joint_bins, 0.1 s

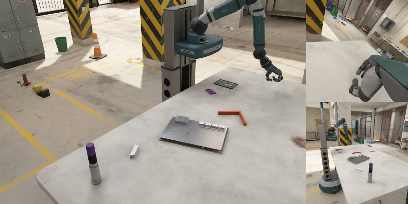R joints -32 53 117 -28 13, 484 291 64, -5 13 -99, 93 37 0, 6, tips 18 32 106, 18 63 107, 6 43 74. Torso joints 716. Base. Camera 1071 -1393 815, -64 60 -48, 70 71 -4

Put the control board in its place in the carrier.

131 128 128 128 127 18 128 128 128 128 128 128 128 128 128 128 114 128 121
